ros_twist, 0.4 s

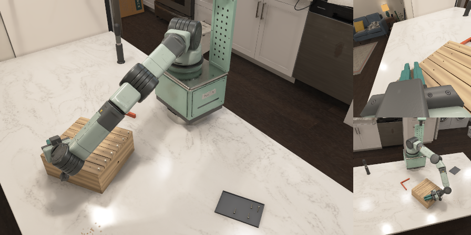R 603 -39 120, -3 -93 -36, -100 4 -3, 12. Camera 762 914 913, -48 -62 -62, -79 61 0

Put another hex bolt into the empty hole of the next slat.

twist: {linear: {x: 0.000, y: 0.088, z: 0.040}, angular: {x: 0.16, y: 0.09, z: 0.18}}
gripper: {position: 0.012}
